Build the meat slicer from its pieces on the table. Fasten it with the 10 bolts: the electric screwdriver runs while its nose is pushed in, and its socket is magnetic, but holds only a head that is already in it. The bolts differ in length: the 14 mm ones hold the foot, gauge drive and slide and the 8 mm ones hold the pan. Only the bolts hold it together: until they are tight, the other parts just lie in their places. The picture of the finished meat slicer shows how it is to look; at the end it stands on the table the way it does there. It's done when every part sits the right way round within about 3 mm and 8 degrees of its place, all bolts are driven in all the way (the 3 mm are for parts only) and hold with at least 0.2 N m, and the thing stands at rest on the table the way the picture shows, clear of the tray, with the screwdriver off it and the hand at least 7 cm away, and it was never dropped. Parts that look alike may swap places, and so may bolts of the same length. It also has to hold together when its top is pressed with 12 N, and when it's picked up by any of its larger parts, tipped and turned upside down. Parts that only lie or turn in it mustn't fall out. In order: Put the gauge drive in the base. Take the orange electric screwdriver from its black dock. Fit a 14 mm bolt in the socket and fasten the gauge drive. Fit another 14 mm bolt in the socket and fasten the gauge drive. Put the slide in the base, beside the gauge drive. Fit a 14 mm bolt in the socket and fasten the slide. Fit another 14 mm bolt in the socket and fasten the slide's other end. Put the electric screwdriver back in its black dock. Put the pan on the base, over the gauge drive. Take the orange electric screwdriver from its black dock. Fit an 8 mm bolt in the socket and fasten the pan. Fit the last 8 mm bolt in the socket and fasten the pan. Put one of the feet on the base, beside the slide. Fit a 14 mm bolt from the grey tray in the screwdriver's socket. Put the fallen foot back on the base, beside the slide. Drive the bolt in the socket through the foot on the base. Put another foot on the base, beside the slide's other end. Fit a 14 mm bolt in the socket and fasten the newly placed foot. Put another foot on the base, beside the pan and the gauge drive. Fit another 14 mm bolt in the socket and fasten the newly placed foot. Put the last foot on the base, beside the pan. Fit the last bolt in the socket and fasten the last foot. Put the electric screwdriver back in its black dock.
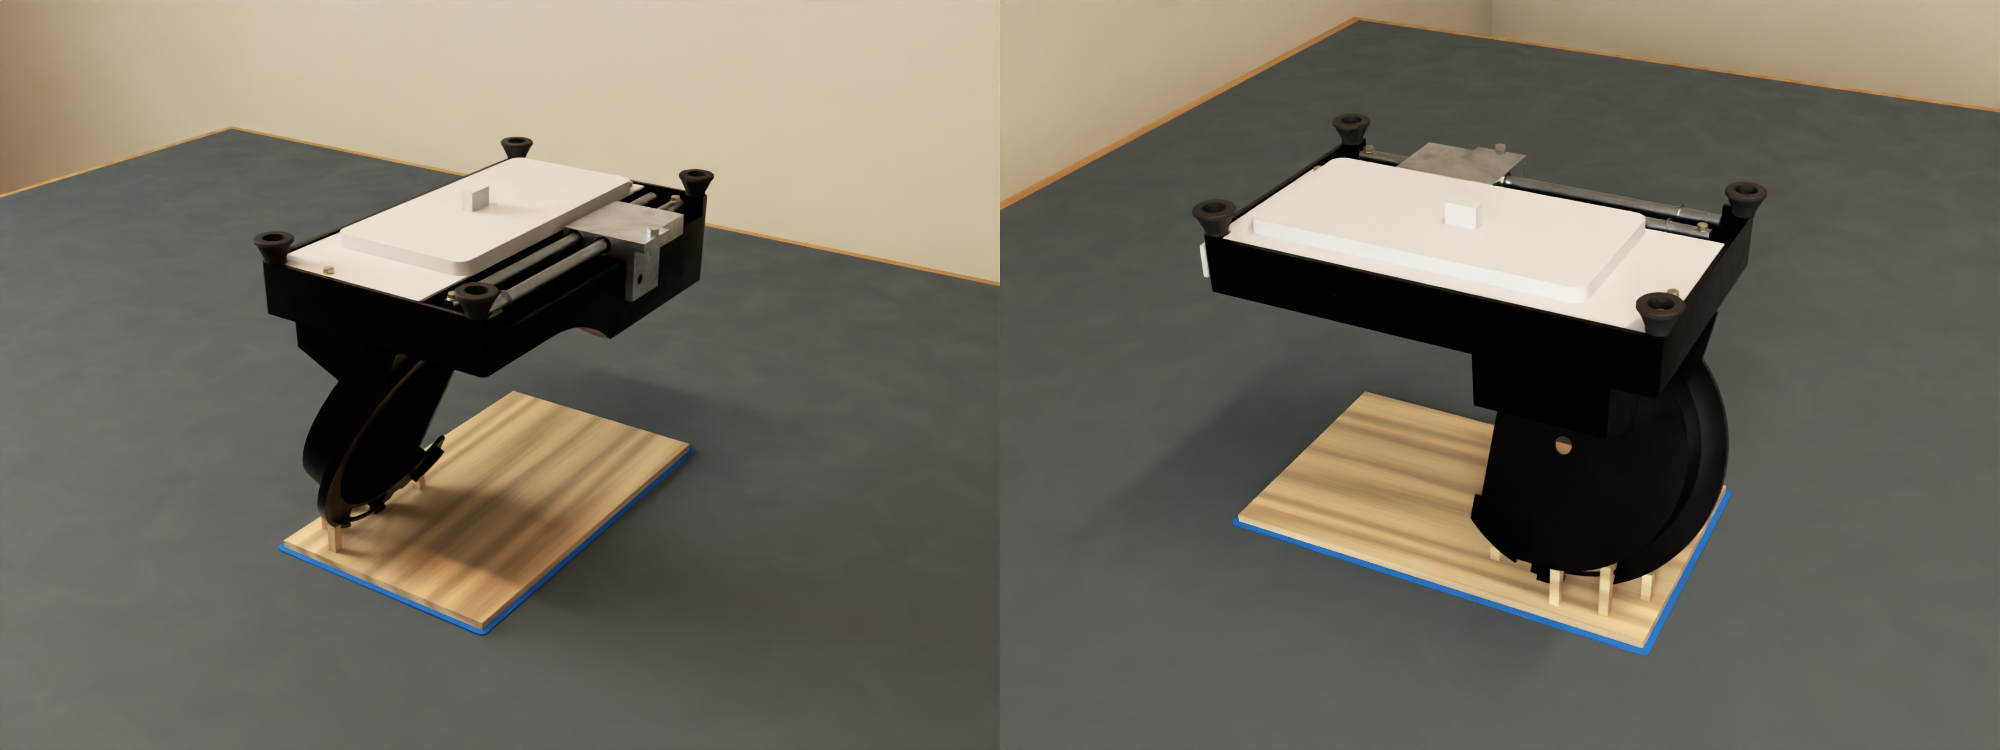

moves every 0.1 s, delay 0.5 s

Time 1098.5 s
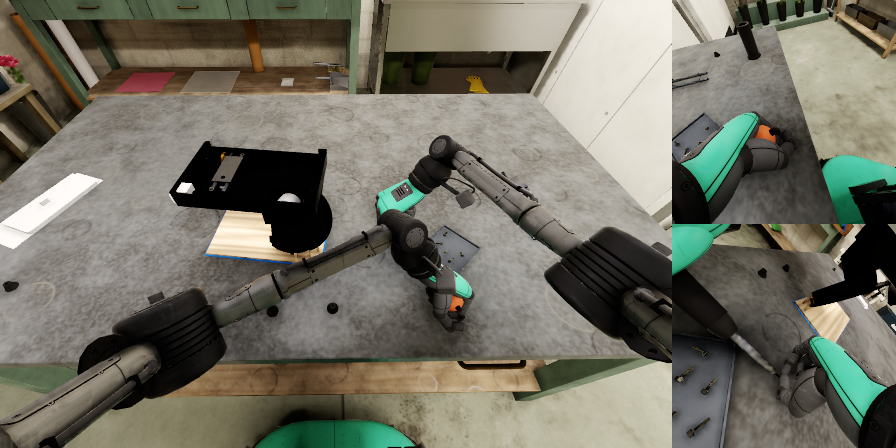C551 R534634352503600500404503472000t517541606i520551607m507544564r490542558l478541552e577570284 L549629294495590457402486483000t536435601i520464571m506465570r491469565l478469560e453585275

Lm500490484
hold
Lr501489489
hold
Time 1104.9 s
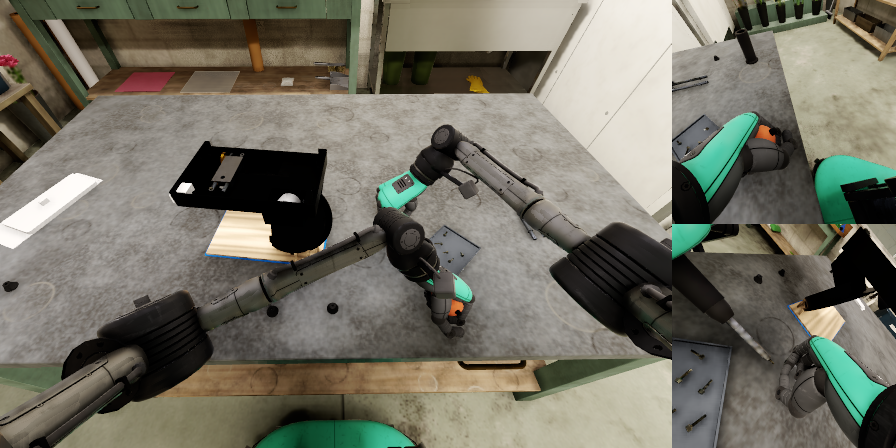C551 R534629353503600500404503472000t517541606i519551608m507544564r490542558l478541552e578568285 L546625290495590456402486483000t537435602i520464571m505465570r491469565l478469560e449586274

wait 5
Lt497494496
hold
hold
hold
Lr500489490
hold
hold
hold
hold
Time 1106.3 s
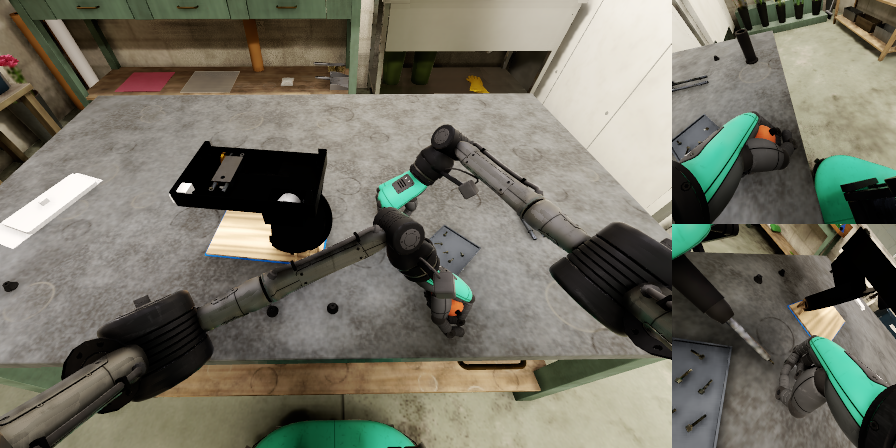C551 R534629353503600500404503472000t517541606i519551608m507544564r490542558l478541552e578568285 L546625290495590456402486483000t536435601i520464571m505465570r491469565l478469560e449586274

Lt497494497
hold
Ll500489488
hold
hold
hold
Lr500489489
hold
hold
hold
Lm501490485
hold
Lt498494497
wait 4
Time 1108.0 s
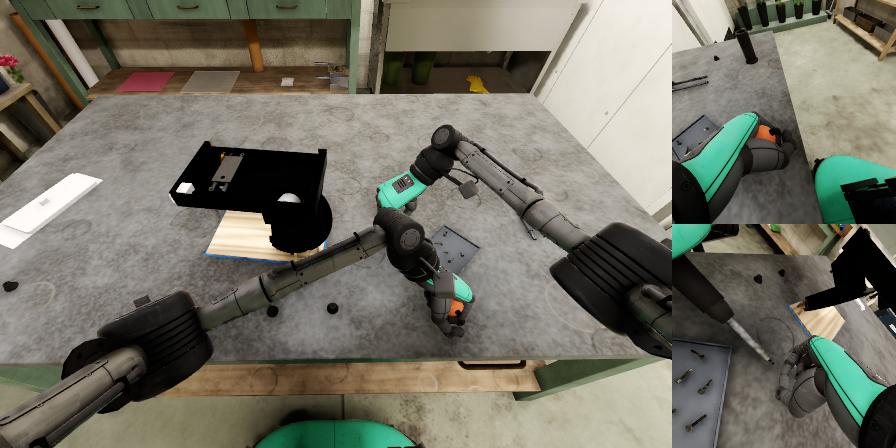C551 R534629353503600500404503472000t517541606i519551608m507544564r490542558l478541552e578568285 L546625290495590456402486483000t536435602i520464571m506465570r491469565l478469561e449586274

Lt497494496
Lm500490484
L498498499
L492495496
L485490494e482500501
L478481492501498499500t498494496l499490487
R499496500 L476472493500496497500
R498489500500503500500 L482463496499494495500
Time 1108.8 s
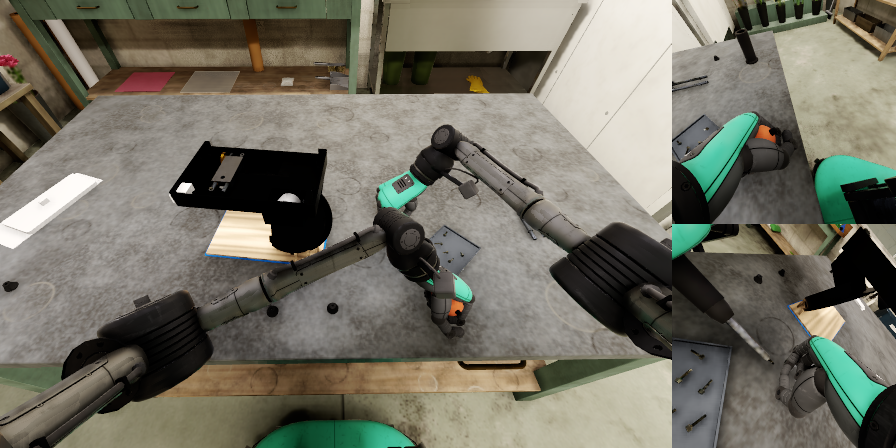C551 R534629353503600500404503472000t517541606i519551608m507544564r490542558l478541552e578568285 L546625290495590456402486483000t537435602i520464571m506465570r491469565l478469561e449586274

R496479501500509500500 L488456500497492493500
R493468503501517500500 L493452503497491492500r501489489
R489458504501524501500 L494450505497490492500
R486453503500530501500 L494449504497490492500
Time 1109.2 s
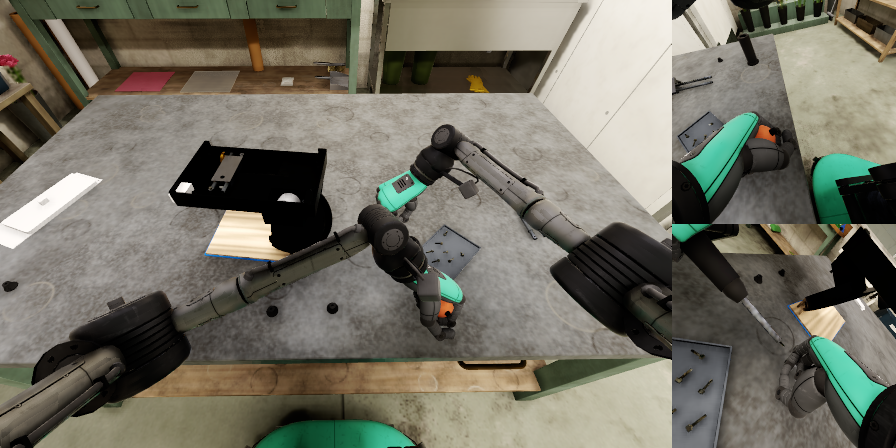C551 R534628353503600500404503472000t517541606i519551608m507544564r490542558l478541552e578568284 L538617287498590456403489480000t537435601i520464571m506465570r491469565l478469560e438586274

R486451503500534501500 L493449503497490492500t497494497
R485450504500535501500 L492450504497490491500
R484451504500535501500e511487500 L493451505497490491500
R483453505501535501500 L494451506497490492500
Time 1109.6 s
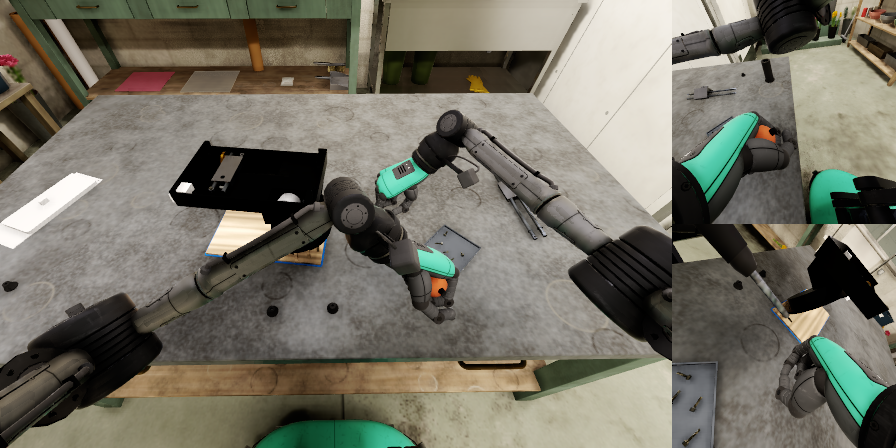C551 R532618354504600501401504490000t517541606i519551608m507544564r490542558l478541552e582568283 L535600288513588454405497469000t537435601i520464571m506465570r491469565l478469560e433586273

R481459506501535501500 L494451506498489492500r499490489
R473469508500535501500 L494451506498489491500m500490485
R465480511500534502500 L494451506497490491500
R458490513500530503500 L495451506497490492500
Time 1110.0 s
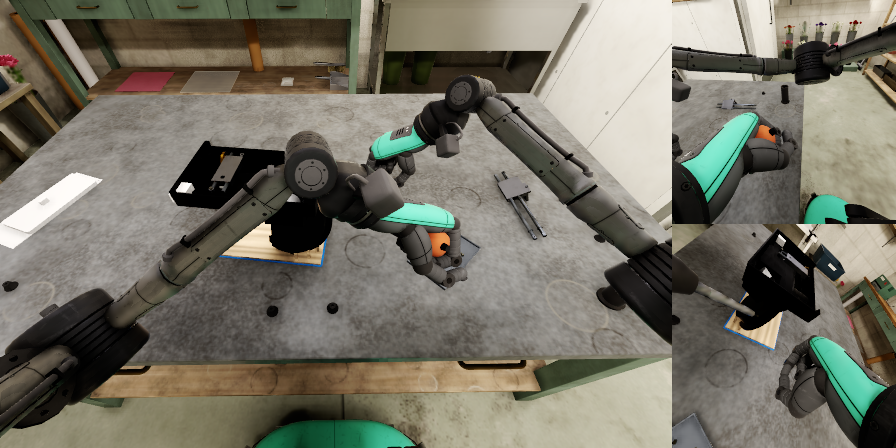C551 R525594356502600499410502544000t517541606i519551608m507544564r490542558l478541552e591565280 L532576290534581453413509452000t537435602i520464571m506465570r492469565l478469560e428584274

R455497514498523507500 L495452506498490492500l500489488
R454501515497511515500 L496451504498490492500
R455502516497499523500 L495451503497490492500
R456502516496489529500 L495451503497490491500
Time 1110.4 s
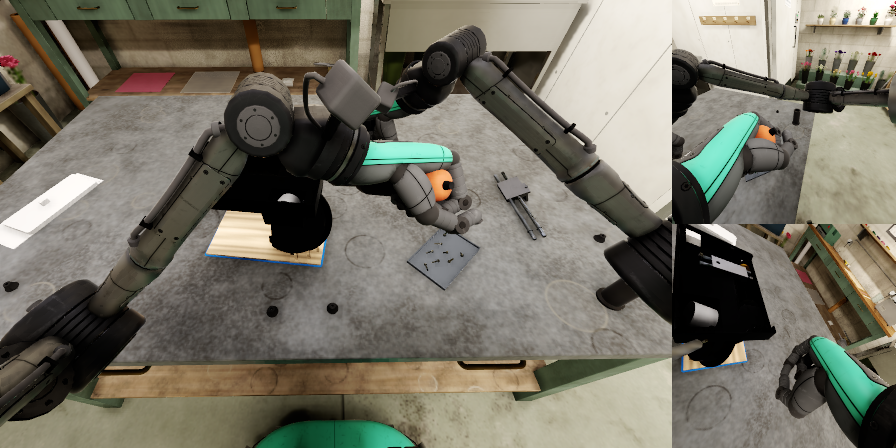C551 R516581359501600499439501579000t517541606i519551608m507544564r490542558l478541552e588561284 L531557293550574456422516440000t537435602i520464571m505465570r491469565l478469560e427582276

R457502516496483532500 L494451504498489491500
R458502516497482532500 L491454506498489492500
R463503515498485528500 L488460511497490492500
R472503512499489522500 L482471519497490492500
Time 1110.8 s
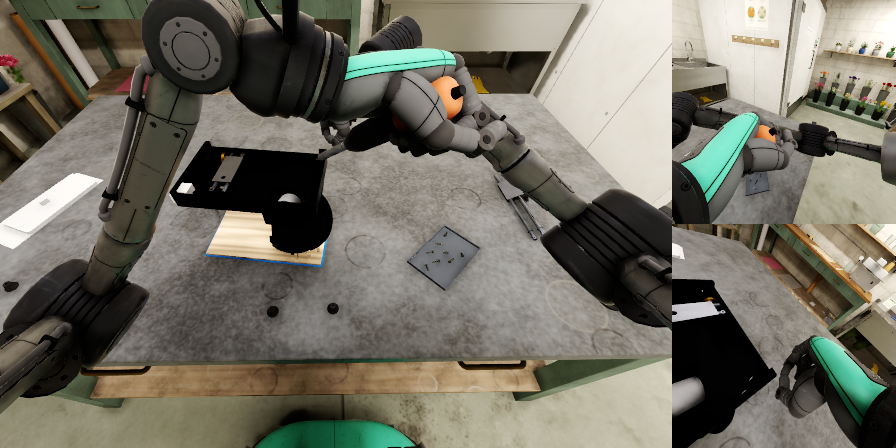C551 R496580366484599497462497592000t517541606i519551608m507544564r490542558l478541552e574561290 L530536295565565461435522427000t537435602i520464571m505465570r491469565l478469560e430577280

R482502507499494514500 L477483526498489492500
R492502502500498507500 L473494533498489492500
R498501500 L470499536497489491500
L469501537497490491500
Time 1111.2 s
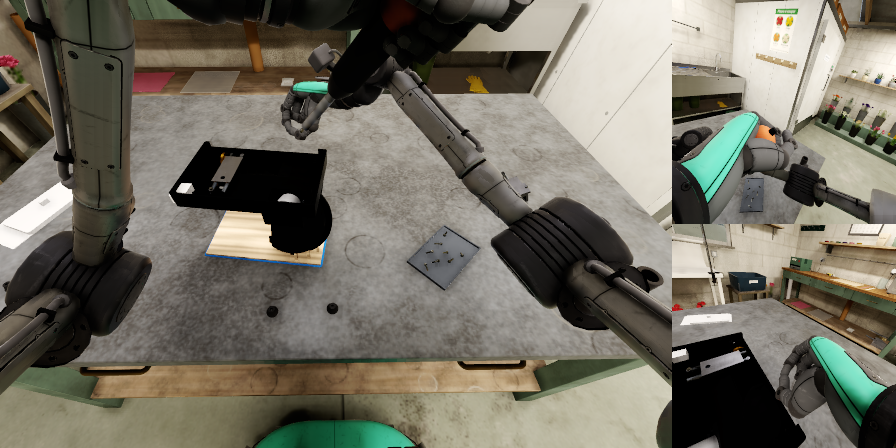C551 R476579372446582483446481582000t517541606i519551608m507544564r490542558l478541552e560565290 L527515298579553470451526417000t537435602i520464571m505465570r491469565l478469560e432571285

R500499500500500500500 L469501537498490492500r500489489
L469501537497489492500
L469501537497489492500
L470501537497489492500
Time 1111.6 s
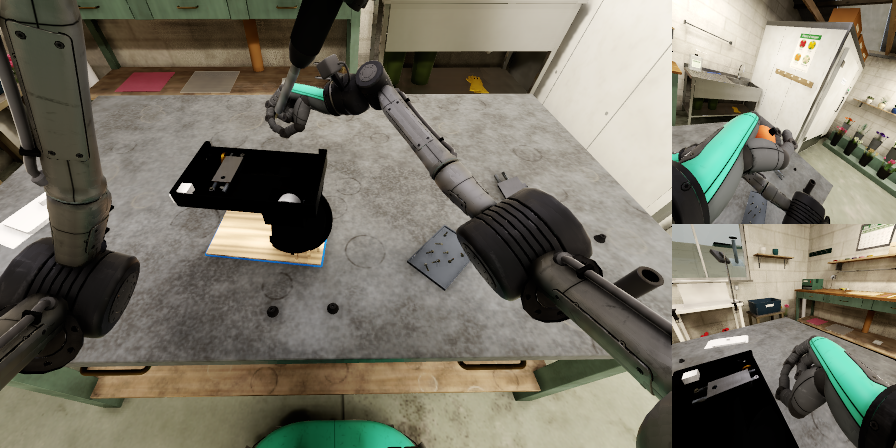C551 R469580375434572478443472578000t517541606i519551608m507544564r490542558l478541552e549562292 L517509311589541481468527409000t537435602i520464571m505465570r491469565l478469560e429571284

L471500537497489492500
L471500537497489492500
L470501538497489492500
L469502538497489492500
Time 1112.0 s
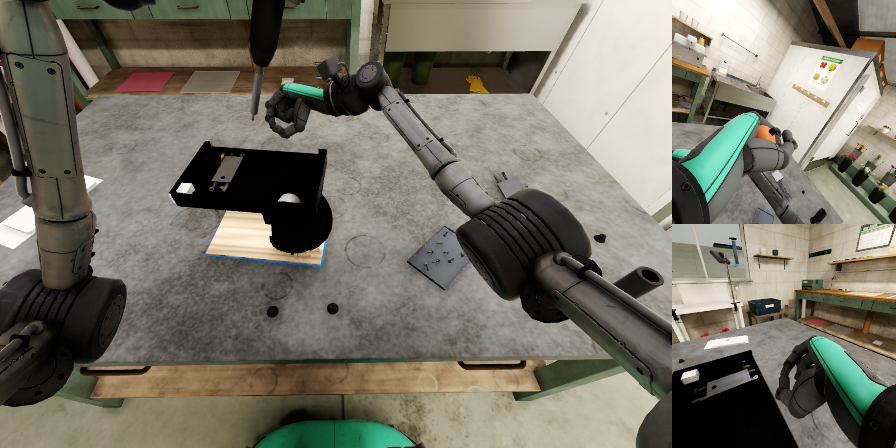C551 R469580375434572478443472578000t517541606i519551608m507544564r490542558l478541552e549562292 L503509328596527494486526404000t537435602i520464571m505465570r491469565l478469560e425577279

L470503536497489492500
L472505535497489492500
L473510534497489492500
L475517532497489492500
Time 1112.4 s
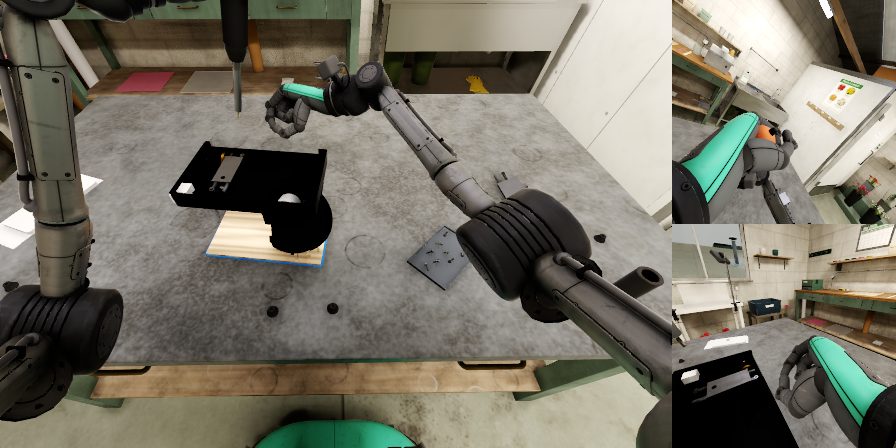C551 R469580375434572478443472578000t517541606i519551608m507544564r490542558l478541552e549562292 L491509345599514508505521402000t537435602i520464571m505465570r491469565l478469560e423580276

L479523527497490493500
L484524520497492495500
L489523513498494497500l499489488
L495520506
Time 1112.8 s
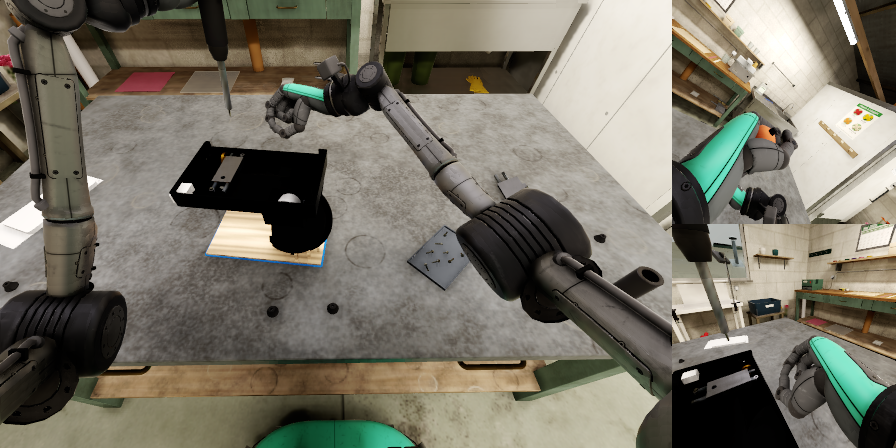C551 R469580375434572478443472578000t517541606i519551608m507544564r490542558l478541552e549562291 L478511362597502523522515404000t537435602i520464571m505465570r491469565l478469560e424581275

L499520501
L500518499499500500500
L500516499
L500511500
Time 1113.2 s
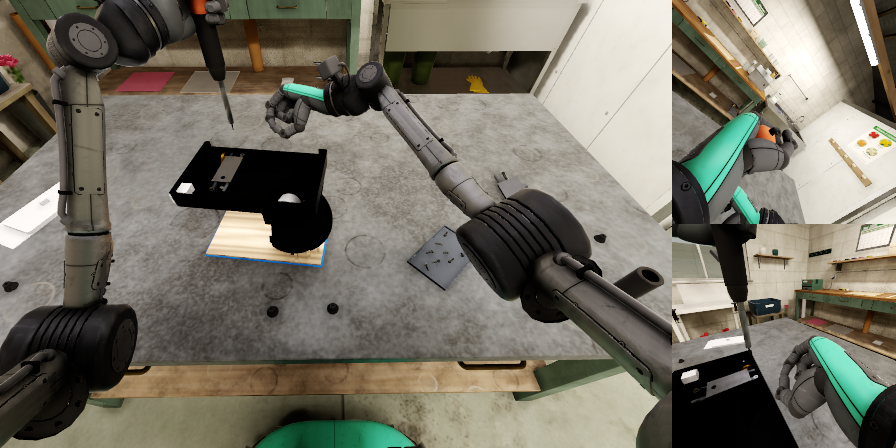C551 R469580375434572478443472578000t517541606i519551608m507544564r490542558l478541552e549562291 L469521373593494535536508407000t537435602i520464571m505465570r491469565l478469560e427585272

L501506500m500491484
L501502499r501489490
L501499499499500501500
L500498499
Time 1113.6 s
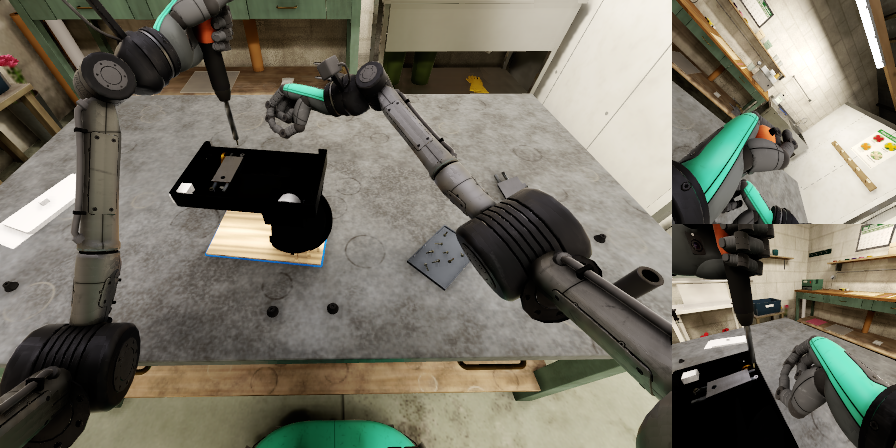C551 R469580375434572478443472578000t517541606i519551608m507544564r490542558l478541552e549562292 L468529375593493537537507407000t537435602i520464571m505465570r491469565l478469560e427588268

hold
hold
hold
Lr499489489
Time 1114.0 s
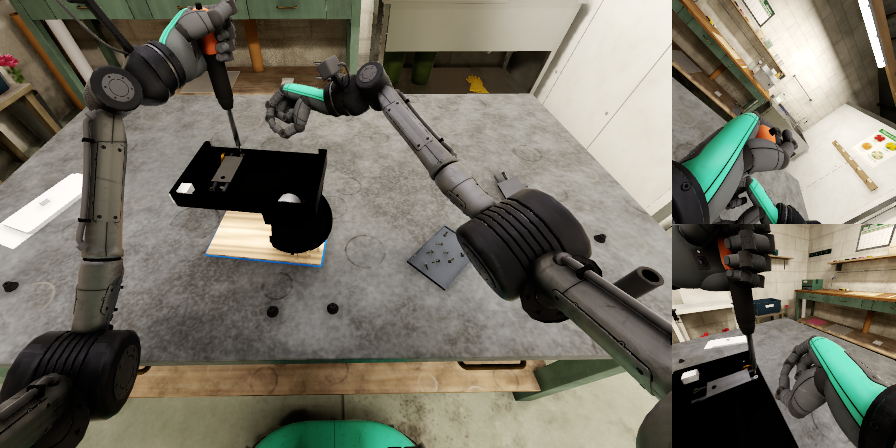C551 R469580375434572478443472578000t517541606i519551608m507544564r490542558l478541552e549562291 L468532375593493537537507407000t537435602i520464571m505465570r491469565l478469560e428590267

hold
hold
Ll499489489
hold
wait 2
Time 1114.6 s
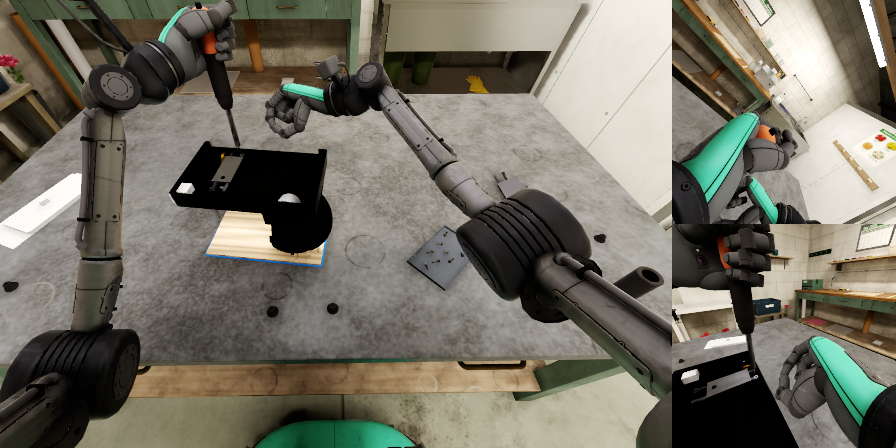C551 R469580375434572478443472578000t517541606i519551608m507544564r490542558l478541552e549562292 L468532375593494537537506407000t537435602i520464571m505465570r491469565l478469560e427589267

hold
Ll499490488
hold
hold
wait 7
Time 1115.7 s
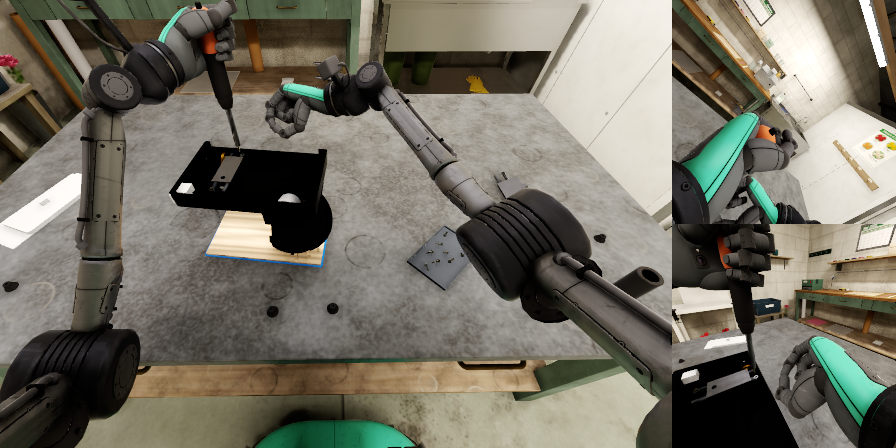C551 R469580375434572478443472578000t517541606i519551608m507544564r490542558l478541552e549562292 L468532375593494537537506407000t537435602i520464571m505465570r491469565l478469560e427589267

hold
hold
hold
Lm500490485
Ll500490488
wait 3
Lt498494497
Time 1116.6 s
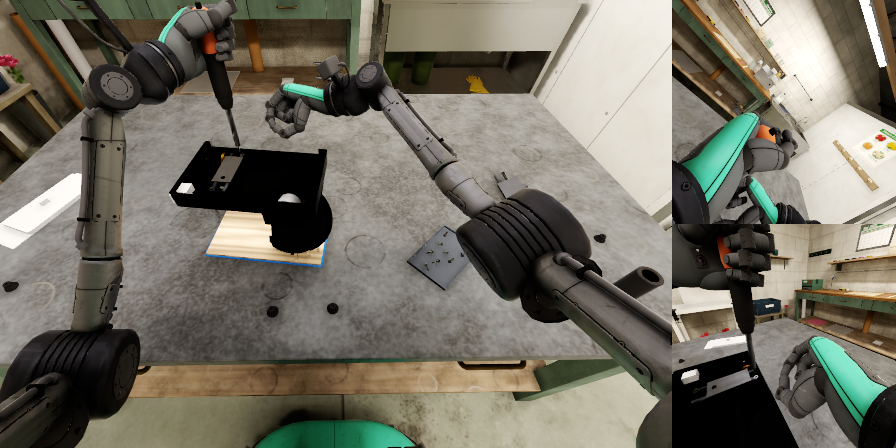C551 R469580375434572478443472578000t517541606i519551608m507544564r490542558l478541552e549562292 L468532375593494537537506407000t537435602i520464571m505465570r491469565l478469560e427589267

hold
Li501492484
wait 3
L501499499
L502500499t497494496
L502502500
L501502500i502492484m501490485
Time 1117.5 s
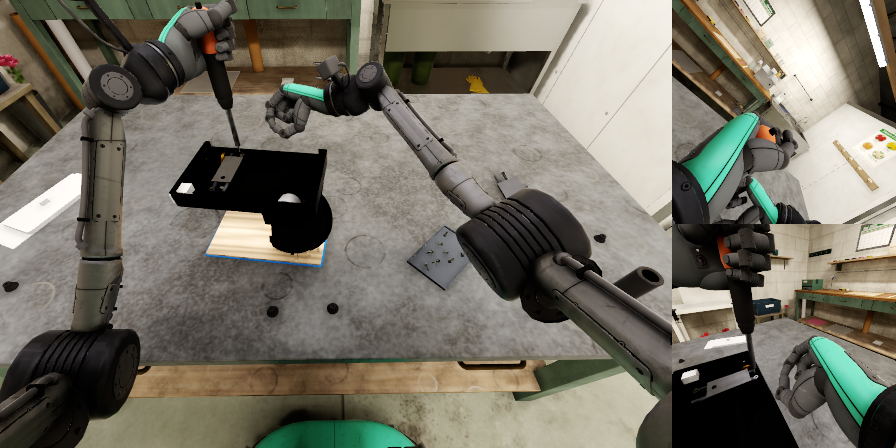C551 R469580375434572478443472578000t517541606i519551608m507544564r490542558l478541552e549562292 L468532375593494537537506407000t537435602i519464571m505465570r491469565l478469560e427589267

L501501500
L500500499l500490487
hold
hold
hold
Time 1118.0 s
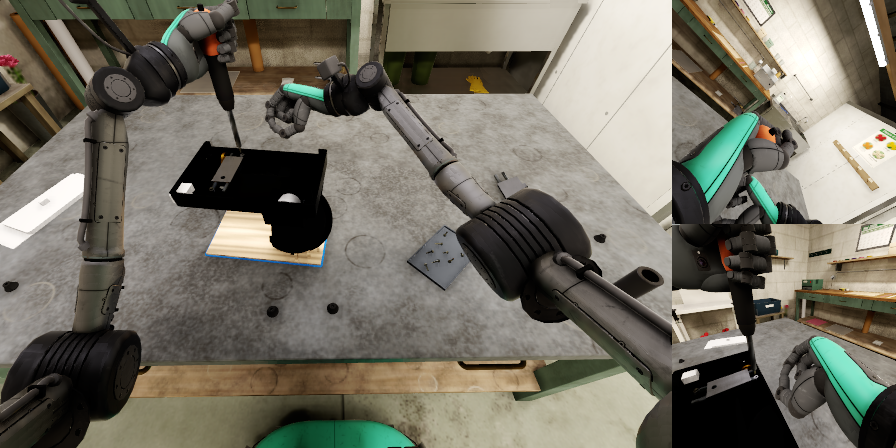C551 R469580375434572478443472578000t517541606i519551608m507544564r490542558l478541552e549562292 L469533375593494537537506407000t536435602i519464571m505465570r491469565l478469560e428590267

hold
hold
hold
hold
Ll500489488
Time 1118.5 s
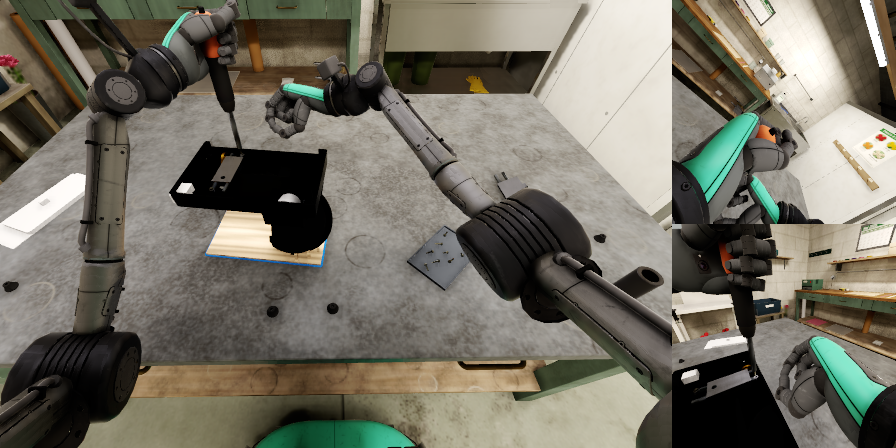C551 R469580375434572478443472578000t517541606i519551608m507544564r490542558l478541552e549562292 L469533375593494537537506407000t536435602i520464571m506465570r491469565l478469560e428590266

Lm500490484
hold
hold
hold
hold
hold
hold
Li503493484r501489489
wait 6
Li502492484r499489489l499490488
hold
Lm500490485
hold
hold
L501500500
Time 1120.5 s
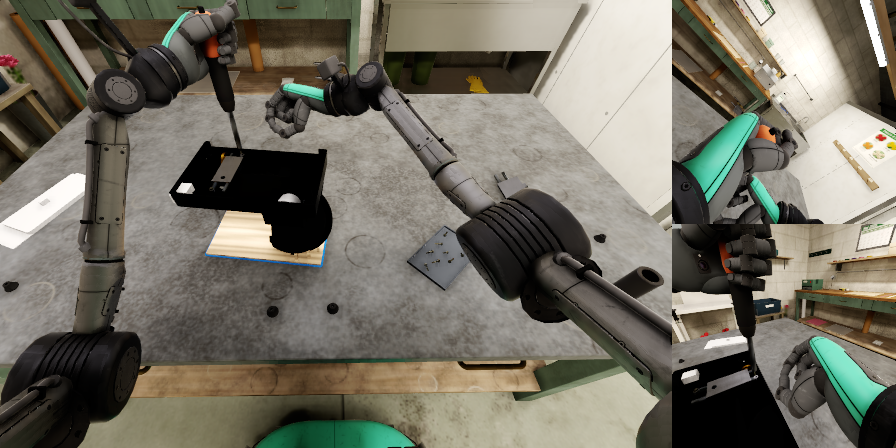C551 R469580375434572478443472578000t517541606i519551608m507544564r490542558l478541552e549562292 L469533375593494537537506407000t537435602i520464571m506465570r492469565l478469560e428590266

L501501500
L500501500
L500501499
hold
L500500499i501492484
L500500499
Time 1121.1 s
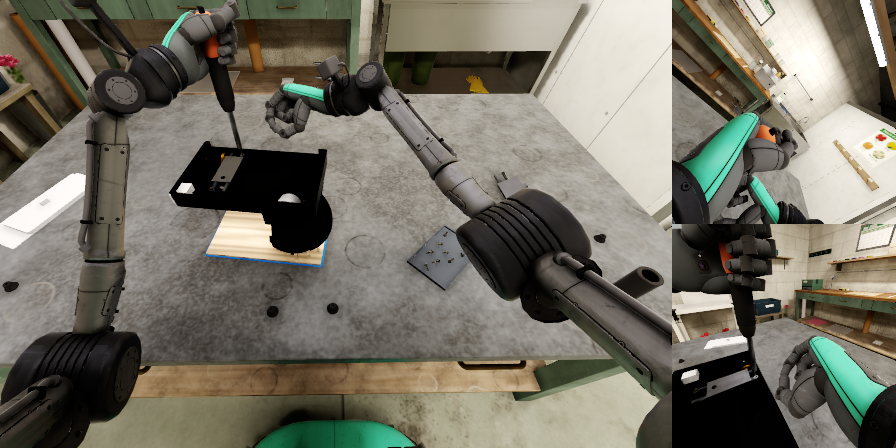C551 R469580375434572478443472578000t517541606i519551608m507544564r490542558l478541552e549562292 L469534375593494537537506407000t537435602i520464571m505465570r491469565l478469560e428590266

L500501500r500489490
hold
hold
L500500499
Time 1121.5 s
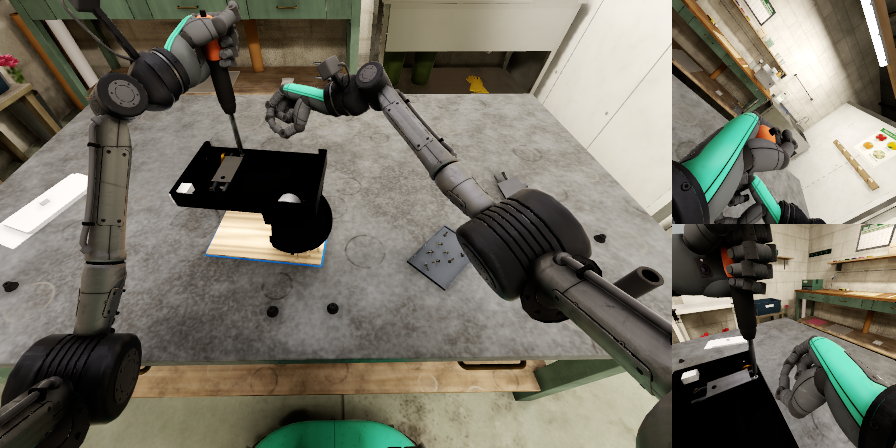C551 R469580375434572478443472578000t517541606i519551608m507544564r490542558l478541552e549562291 L469534375593494537537506407000t537435602i520464571m505465570r491469565l478469560e428590266

hold
L500500499l500489489
L500501499i502493484
hold
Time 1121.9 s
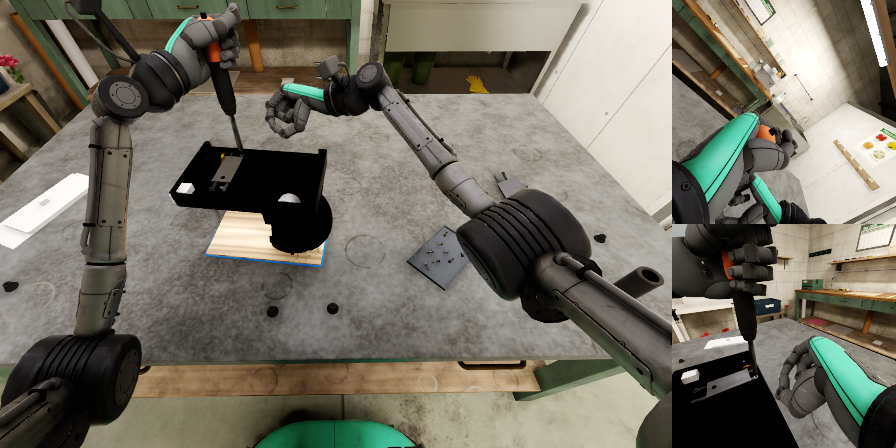C551 R469580375434572478443472578000t517541606i519551608m507544564r490542558l478541552e549562292 L469535375593493537537506407000t536435602i519464571m505465570r491469565l478469560e428590266

hold
L501500500
hold
L500500499
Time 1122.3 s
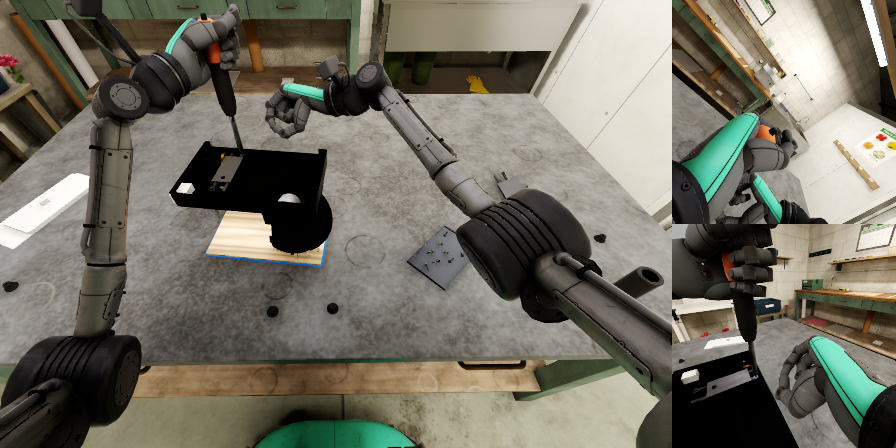C551 R469580375434572478443472578000t517541606i519551608m507544564r490542558l478541552e549562292 L469536375593493537537506407000t536435602i519464571m505465570r491469565l478469560e428591266

L500500499l499490488
hold
L500500499
L500500499
L500500500
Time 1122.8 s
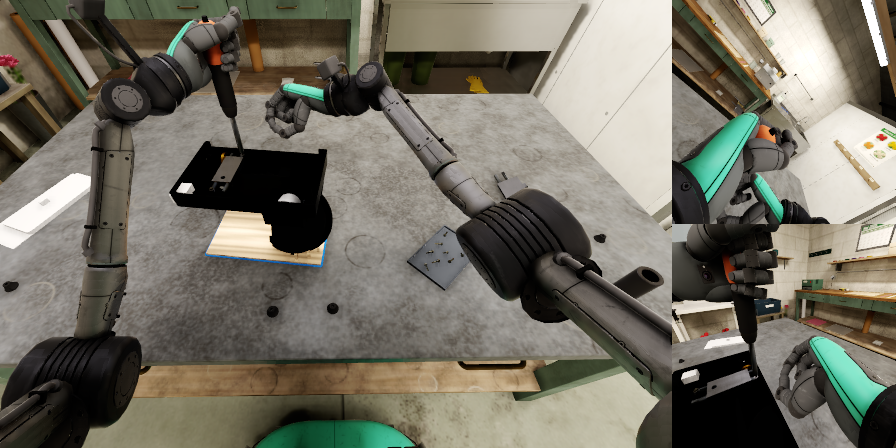C551 R469580375434572478443472578000t517541606i519551608m507544564r490542558l478541552e549562292 L469536375593494537537506407000t536435602i520464571m505465570r491469565l478468561e428591265

L500501500
Lr500489489
hold
hold
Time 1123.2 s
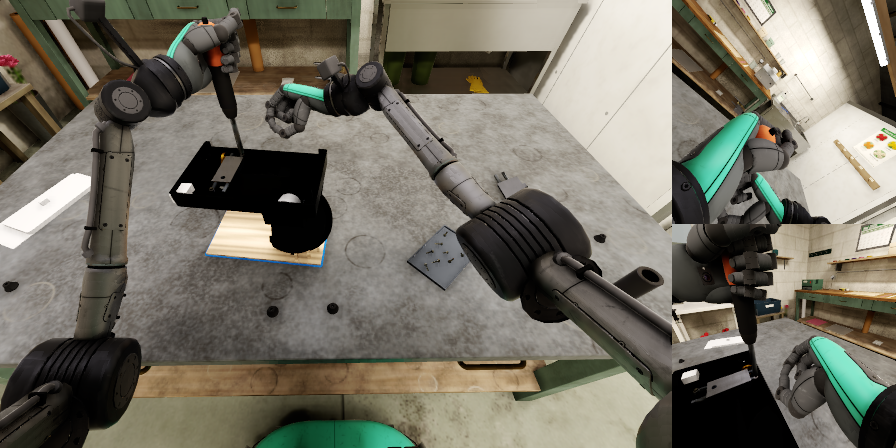C551 R469580375434572478443472578000t517541606i519551608m507544564r490542558l478541552e549562292 L469537375593494537537506407000t536435602i520464571m505465570r491469565l478469560e428591265

hold
hold
hold
hold
hold
Ll500490487
Li502493484
hold
Lr501489489
hold
hold
hold
hold
R500500500
hold
Lr499490489
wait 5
Ll500489488
L500503500
L500504500
hold
L499504500
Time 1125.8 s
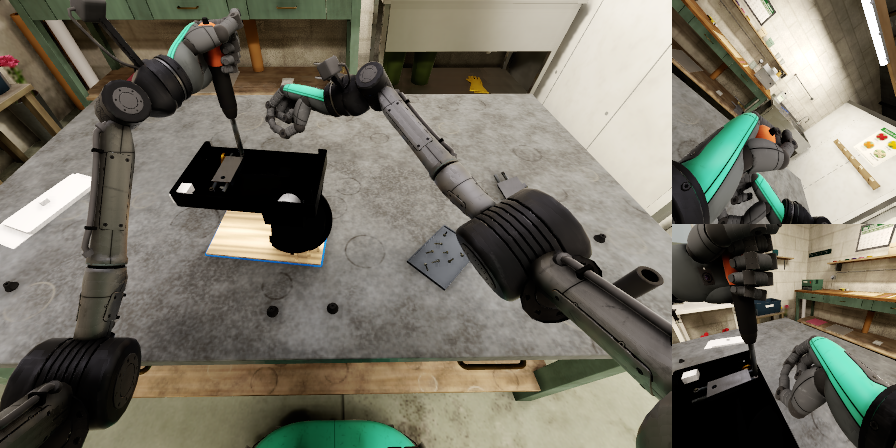C551 R469580375434572478443472578000t517541606i519551608m507544564r490542558l478541552e549562292 L469537375593494537537507407000t536435602i520464571m505465570r491469565l478469560e428591265

hold
L499504500
hold
L499504501
